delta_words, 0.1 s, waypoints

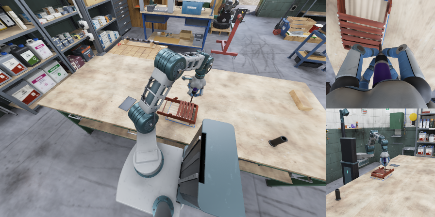R 228 596 572, -1 100 2, 79 0 61, 21, tips 0 -20 155, 19 0 156, 0 20 155, -19 0 154. Base. Head -75 54. Camera 775, 0 81 59, 100 0 0

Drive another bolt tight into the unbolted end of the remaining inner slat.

R right 2 down 2 tipaway 0 close 16t501524486i461496471m504464474r533495476 B500500500 E502499
